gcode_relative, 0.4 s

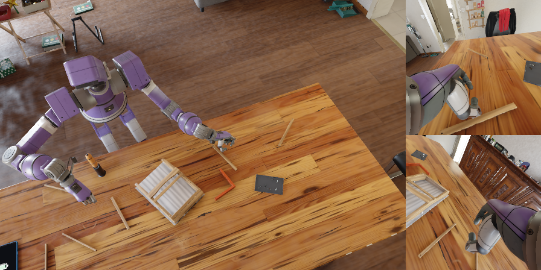R 483 -300 1023, 0 1 -100, 97 26 0, 14, tips 18 27 107, 17 67 108, 6 44 74, -10 40 66. L 562 434 825, 42 3 -91, 7 -100 0, 13, tips 18 -27 106, 18 -66 108, 6 -43 74, -10 -40 66. Base. Camera 1285 -105 2397, -47 25 -84, 57 82 -7

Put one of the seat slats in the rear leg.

T1 G91 G1 X0.0 Y0.0 Z0.0 A0.0 B0.0 C0.0 S13.1
T2 G91 G1 X1.3 Y-23.6 Z-34.8 A0.0 B0.0 C0.0 S12.8
